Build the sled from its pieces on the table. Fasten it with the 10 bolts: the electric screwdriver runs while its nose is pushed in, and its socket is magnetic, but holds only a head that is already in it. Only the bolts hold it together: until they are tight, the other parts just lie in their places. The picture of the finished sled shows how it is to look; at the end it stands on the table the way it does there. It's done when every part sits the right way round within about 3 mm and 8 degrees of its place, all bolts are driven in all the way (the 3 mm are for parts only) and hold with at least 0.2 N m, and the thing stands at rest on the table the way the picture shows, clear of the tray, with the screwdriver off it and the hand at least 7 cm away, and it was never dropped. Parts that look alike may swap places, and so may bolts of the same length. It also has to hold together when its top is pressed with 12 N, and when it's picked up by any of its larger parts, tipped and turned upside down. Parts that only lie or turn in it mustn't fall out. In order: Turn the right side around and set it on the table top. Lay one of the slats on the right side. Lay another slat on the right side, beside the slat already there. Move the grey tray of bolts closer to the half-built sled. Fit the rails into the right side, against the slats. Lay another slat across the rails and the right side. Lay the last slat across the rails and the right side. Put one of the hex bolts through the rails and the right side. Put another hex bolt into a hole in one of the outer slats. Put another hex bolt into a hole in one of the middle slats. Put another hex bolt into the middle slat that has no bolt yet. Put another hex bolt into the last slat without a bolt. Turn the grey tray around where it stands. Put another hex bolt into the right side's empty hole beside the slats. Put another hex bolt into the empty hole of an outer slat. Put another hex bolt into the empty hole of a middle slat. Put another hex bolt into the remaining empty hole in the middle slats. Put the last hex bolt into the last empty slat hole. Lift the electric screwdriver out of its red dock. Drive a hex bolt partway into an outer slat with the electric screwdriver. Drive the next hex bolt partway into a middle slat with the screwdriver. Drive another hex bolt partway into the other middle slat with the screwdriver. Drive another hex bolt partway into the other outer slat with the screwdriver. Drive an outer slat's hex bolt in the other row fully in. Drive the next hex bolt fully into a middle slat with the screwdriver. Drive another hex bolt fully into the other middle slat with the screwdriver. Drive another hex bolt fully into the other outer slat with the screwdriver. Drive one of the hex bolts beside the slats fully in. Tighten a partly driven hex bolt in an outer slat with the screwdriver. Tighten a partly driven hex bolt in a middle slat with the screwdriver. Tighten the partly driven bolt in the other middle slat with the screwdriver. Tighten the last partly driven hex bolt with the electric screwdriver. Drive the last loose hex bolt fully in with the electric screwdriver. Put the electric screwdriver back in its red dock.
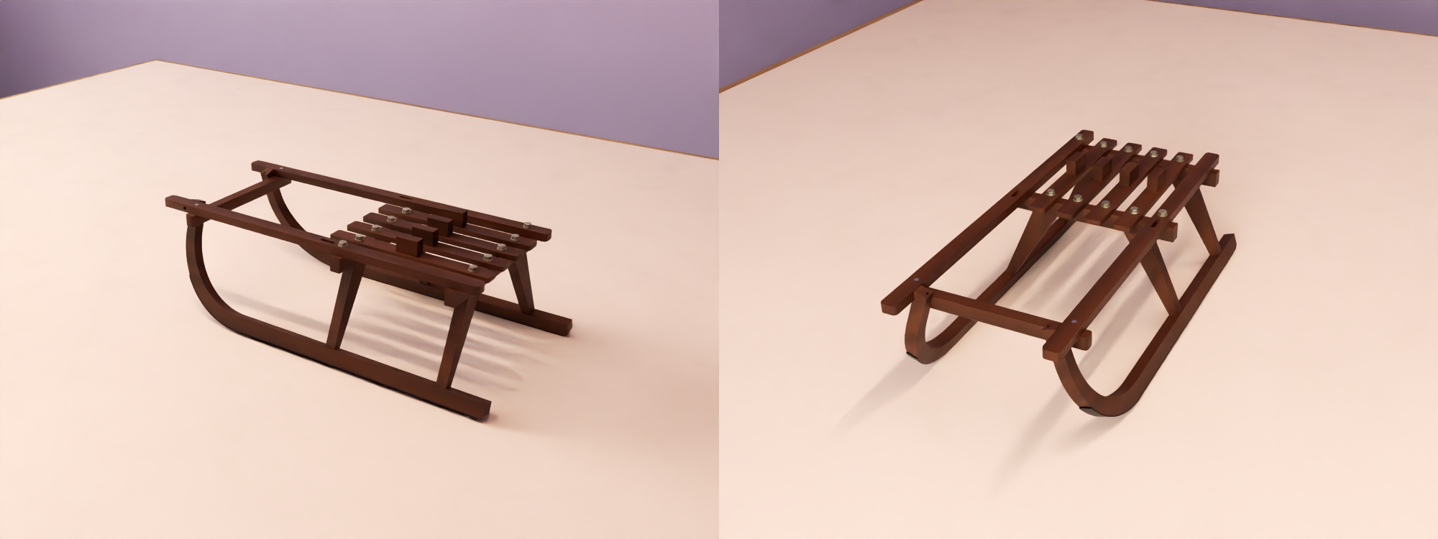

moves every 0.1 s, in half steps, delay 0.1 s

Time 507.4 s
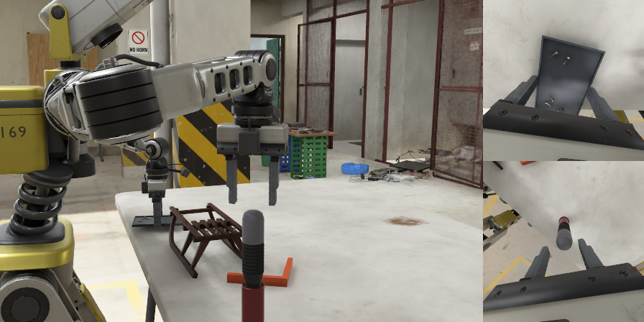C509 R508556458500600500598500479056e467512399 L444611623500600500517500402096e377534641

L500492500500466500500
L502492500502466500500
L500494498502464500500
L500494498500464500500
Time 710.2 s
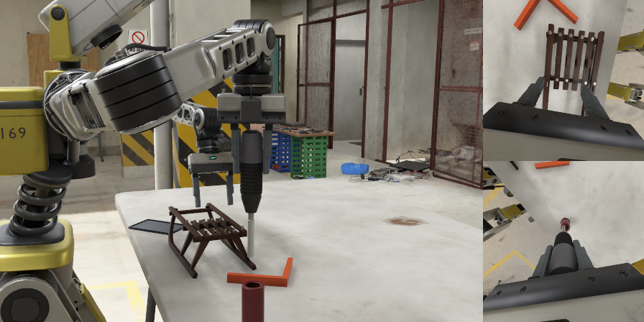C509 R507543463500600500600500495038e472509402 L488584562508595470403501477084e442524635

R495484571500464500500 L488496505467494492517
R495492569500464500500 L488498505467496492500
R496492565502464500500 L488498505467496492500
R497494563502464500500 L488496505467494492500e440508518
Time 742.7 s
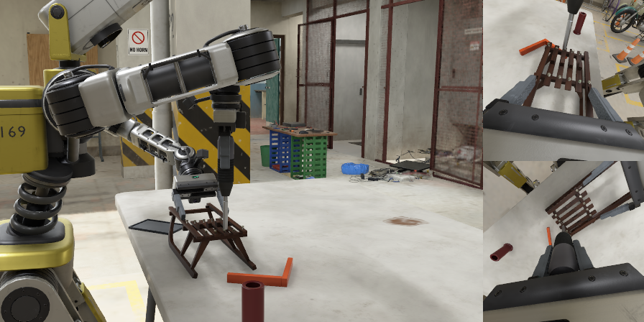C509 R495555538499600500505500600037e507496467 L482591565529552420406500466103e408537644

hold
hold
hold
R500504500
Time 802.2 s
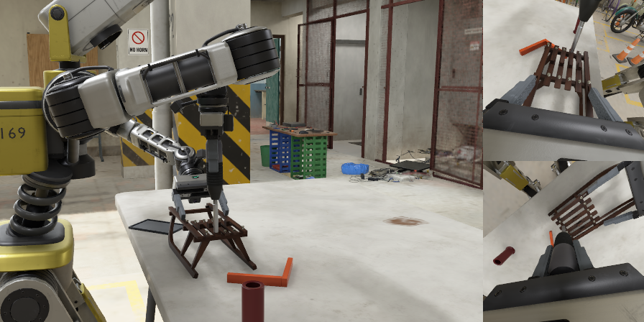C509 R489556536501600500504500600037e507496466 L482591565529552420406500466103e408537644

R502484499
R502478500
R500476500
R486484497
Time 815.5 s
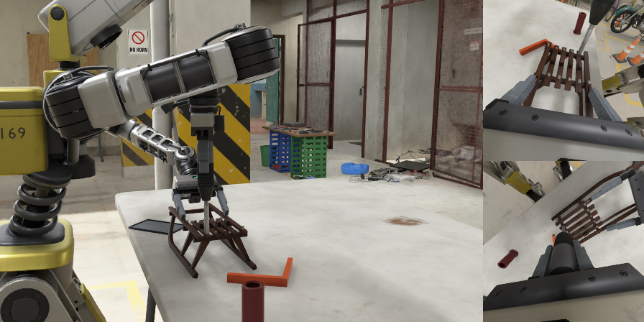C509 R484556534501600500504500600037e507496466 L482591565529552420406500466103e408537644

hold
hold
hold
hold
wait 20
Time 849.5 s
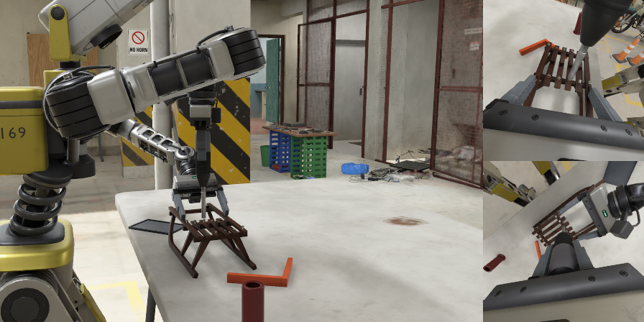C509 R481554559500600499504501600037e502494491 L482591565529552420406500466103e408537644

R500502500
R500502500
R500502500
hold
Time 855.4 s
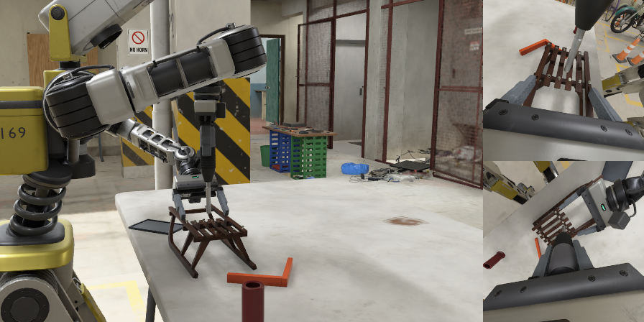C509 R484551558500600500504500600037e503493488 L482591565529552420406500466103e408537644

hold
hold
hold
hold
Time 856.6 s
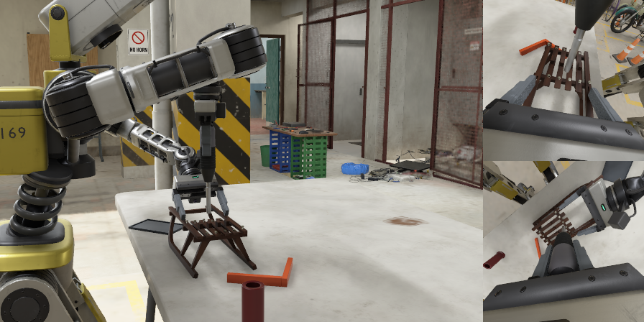C509 R484551558500600500504500600037e503493488 L482591565529552420406500466103e408537644

hold
hold
hold
hold
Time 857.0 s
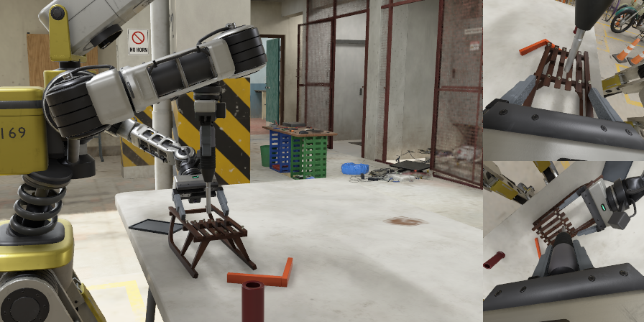C509 R484551558500600500504500600037e503493488 L482591565529552420406500466103e408537644

hold
hold
hold
hold
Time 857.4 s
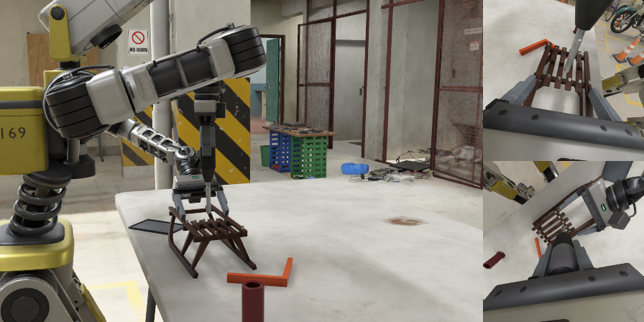C509 R484551558500600500504500600037e503493488 L482591565529552420406500466103e408537644

hold
hold
R495502503
R486506505
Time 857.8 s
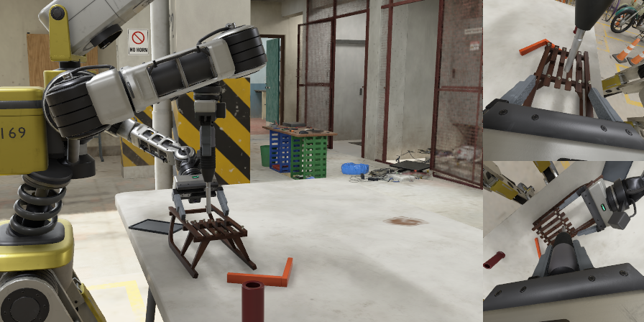C509 R484551558500600500504500600037e503493488 L482591565529552420406500466103e408537644

R484508504
R489508503
R495506503
hold
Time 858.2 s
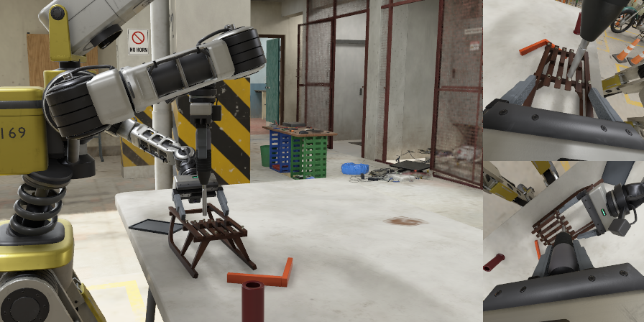C509 R481553559500600500504500600037e503494490 L482591565529552420406500466103e408537644

hold
hold
hold
hold
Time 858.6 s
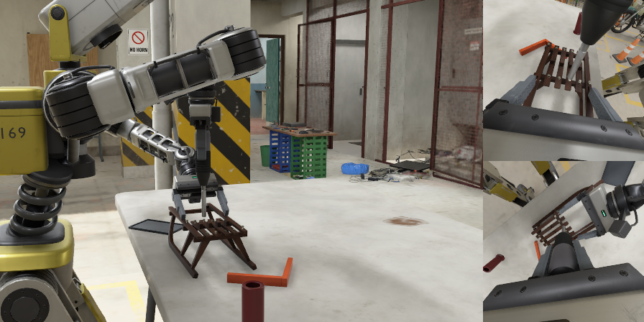C509 R481553559500600500504500600037e503494490 L482591565529552420406500466103e408537644

hold
hold
hold
hold
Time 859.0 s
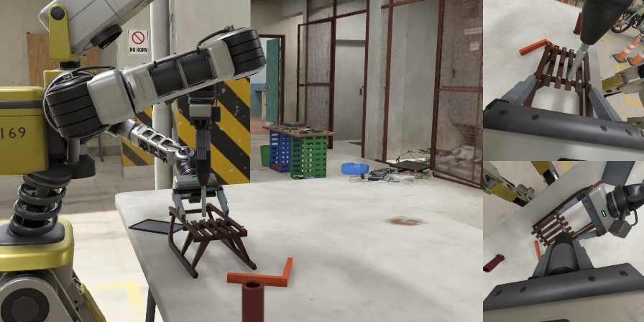C509 R481553559500600500504500600037e503494490 L482591565529552420406500466103e408537644

hold
hold
hold
hold
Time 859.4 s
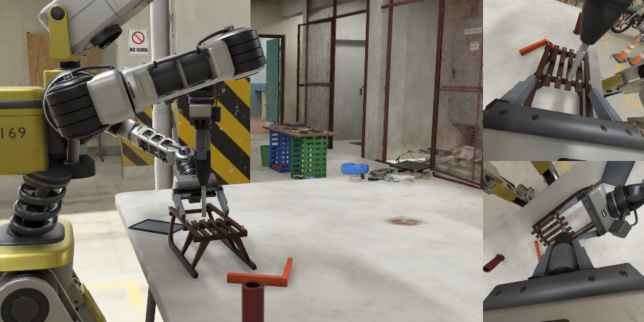C509 R481553559500600500504500600037e503494490 L482591565529552420406500466103e408537644

hold
hold
hold
hold
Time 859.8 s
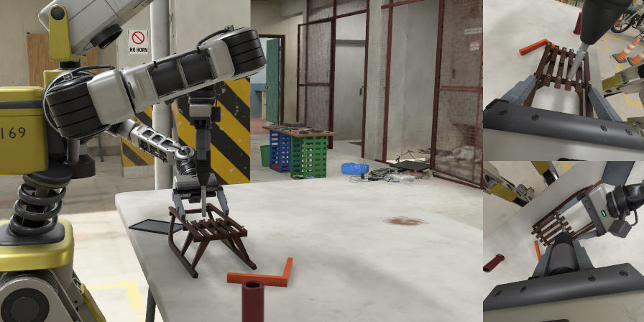C509 R481553559500600500504500600037e503494490 L482591565529552420406500466103e408537644

hold
hold
hold
hold
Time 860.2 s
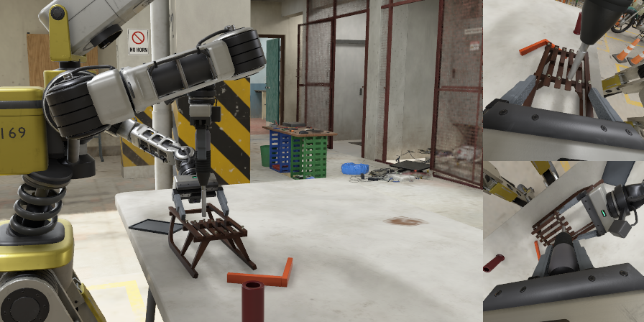C509 R481553559500600500504500600037e503494490 L482591565529552420406500466103e408537644

hold
hold
R500500500
R500502500500500502500
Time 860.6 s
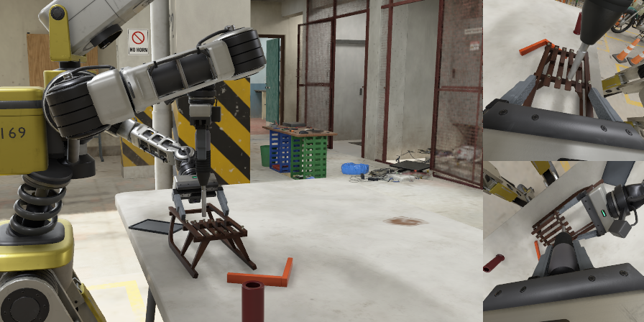C509 R481553559500600500504500600037e503494490 L482591565529552420406500466103e408537644

R500502500
R502502500
R500502500
R500502500
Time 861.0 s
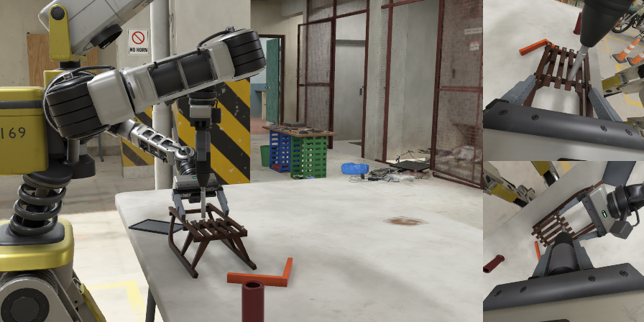C509 R481554559500600500504500600037e503495490 L482591565529552420406500466103e408537644

R500502500
R500502500
hold
R502504500
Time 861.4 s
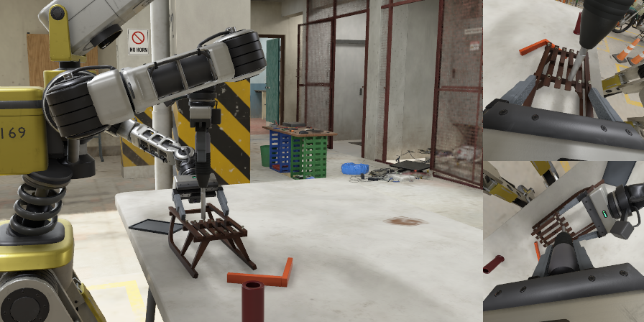C509 R481554559500600500504500600037e503495490 L482591565529552420406500466103e408537644

hold
R500502500498500500500
hold
R500502500498500500500
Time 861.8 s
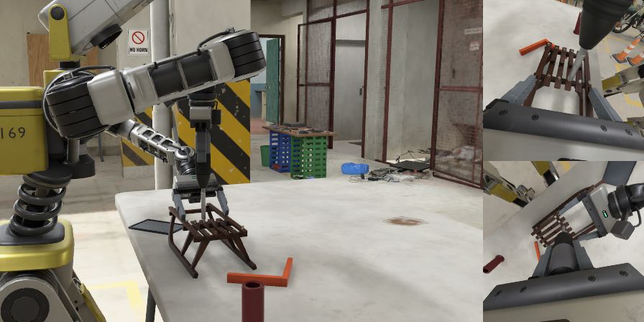C509 R481555559500600499504501600037e503495491 L482591565529552420406500466103e408537644

hold
R500502500498500500500
hold
R500504500500500502500
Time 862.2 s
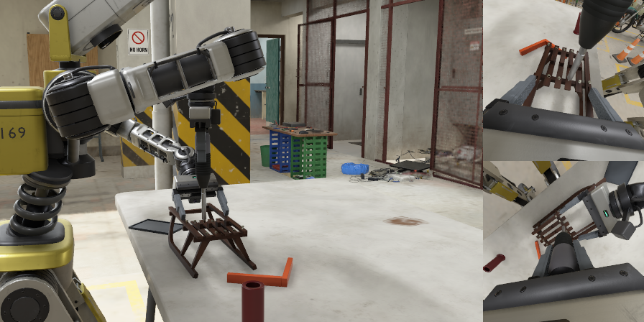C509 R481555559501600498504502600037e502494491 L482591565529552420406500466103e408537644

hold
hold
R500502502
hold
hold
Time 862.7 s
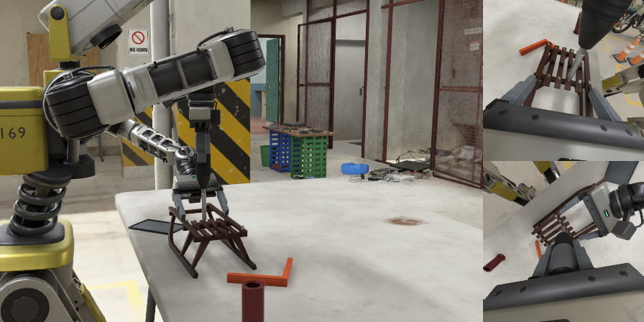C509 R481555559501600498504502600037e502495492 L482591565529552420406500466103e408537644

hold
hold
hold
hold
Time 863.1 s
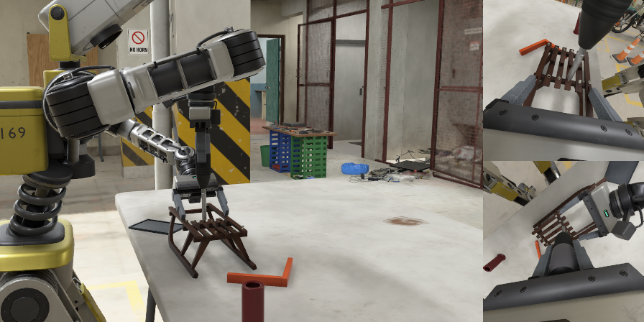C509 R481555559501600498504502600037e502495492 L482591565529552420406500466103e408537644

hold
hold
hold
hold
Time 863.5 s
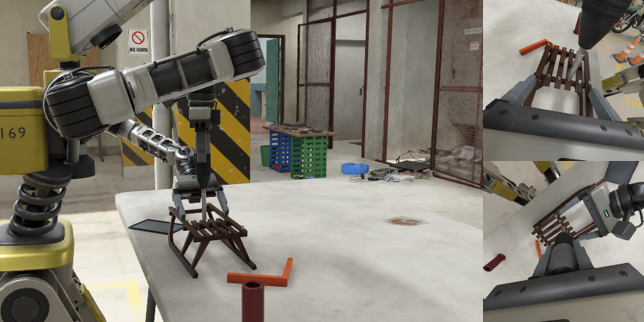C509 R481555559501600498504502600037e502495492 L482591565529552420406500466103e408537644

hold
hold
hold
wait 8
R500504500
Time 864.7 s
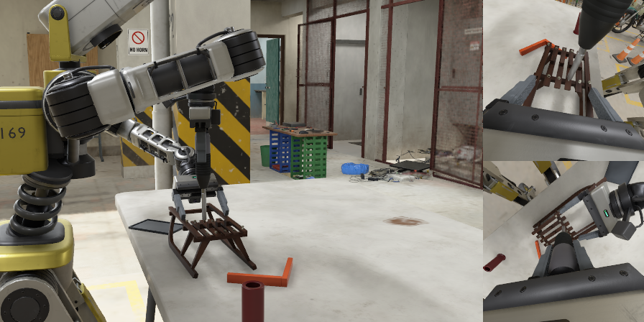C509 R481555559501600498504502600037e502495492 L482591565529552420406500466103e408537644

hold
R500508500
R500510500
R500510500
hold
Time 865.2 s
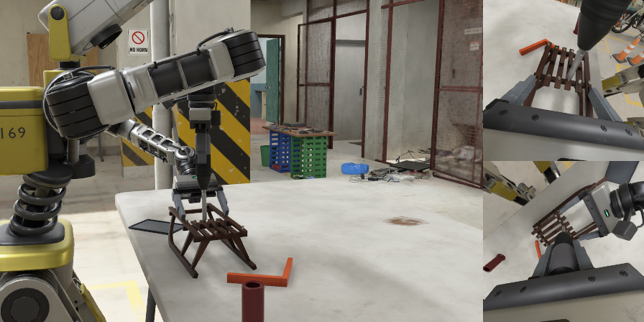C509 R481555559501600498504502600037e503495491 L482591565529552420406500466103e408537644

R498508500
hold
hold
R500508500
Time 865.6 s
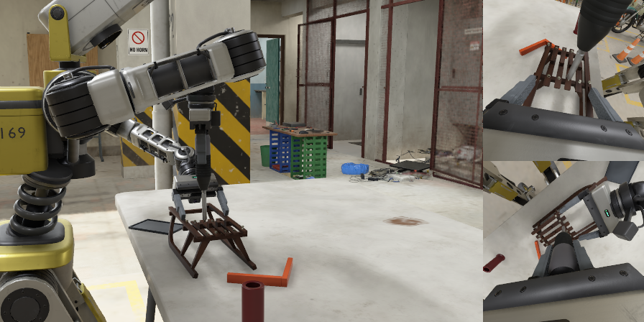C509 R481556559501600498504502600037e503495491 L482591565529552420406500466103e408537644

hold
hold
hold
hold
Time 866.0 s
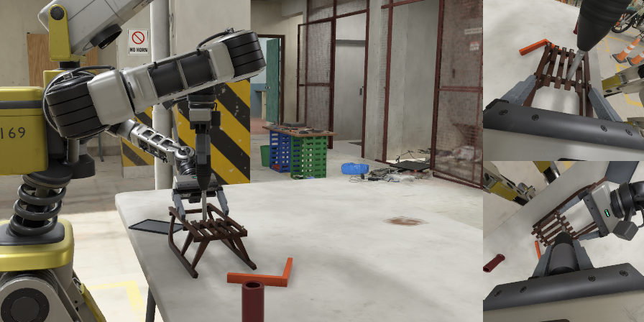C509 R481556559501600498504502600037e503495491 L482591565529552420406500466103e408537644

hold
hold
hold
hold
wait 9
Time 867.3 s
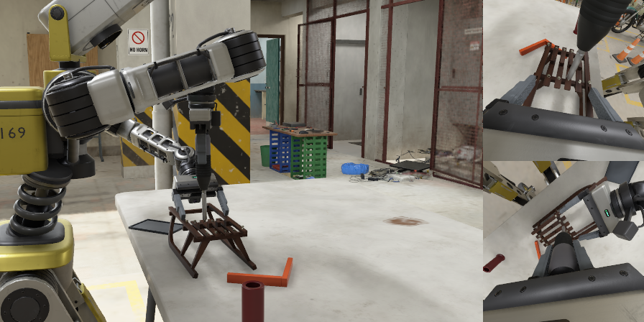C509 R481556559501600498504502600037e503495491 L482591565529552420406500466103e408537644

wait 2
R498506501
R498502501
R498500500
R498498500
R500498500
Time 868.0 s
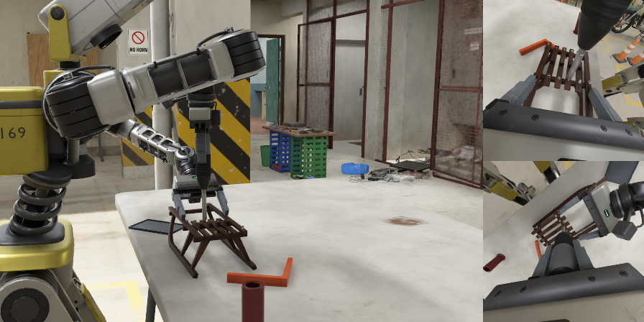C509 R481555559501600498504502600037e502495491 L482591565529552420406500466103e408537644

R500500500501500504500
R500502500501500506500
R500502502
hold
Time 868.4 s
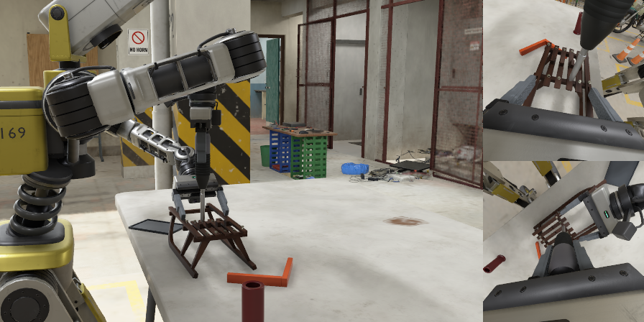C509 R481555559498600498504502600037e503495491 L482591565529552420406500466103e408537644

hold
hold
R501502502
R501504502501500496500
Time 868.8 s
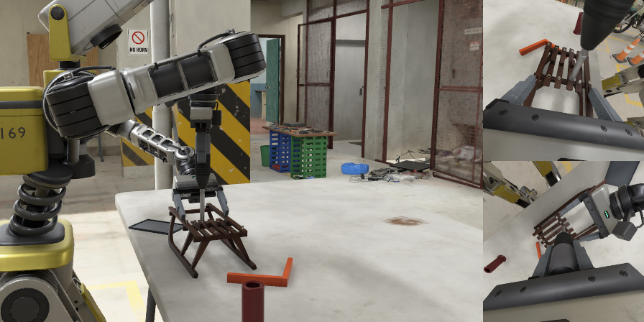C509 R481555559498600498504502600037e503496491 L482591565529552420406500466103e408537644

R501506502
R502508500
R504510501502500499500
hold
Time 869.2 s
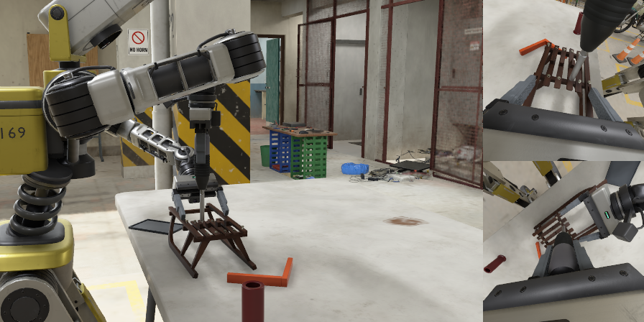C509 R481556559499600498504502600037e503496491 L482591565529552420406500466103e408537644

hold
hold
hold
hold
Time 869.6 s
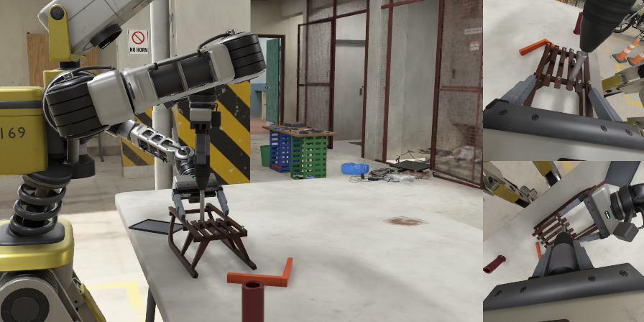C509 R481556559498600498504502600037e503496491 L482591565529552420406500466103e408537644

hold
hold
hold
hold
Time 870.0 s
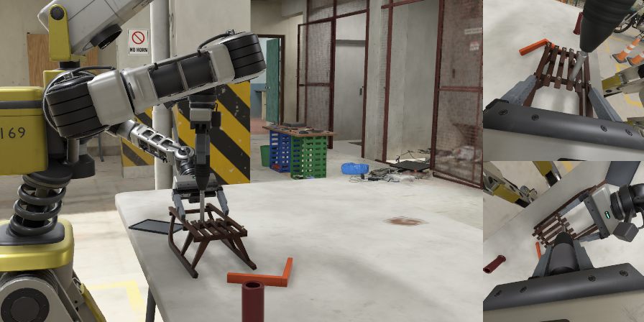C509 R481556559498600498504502600037e503496491 L482591565529552420406500466103e408537644

hold
hold
hold
hold
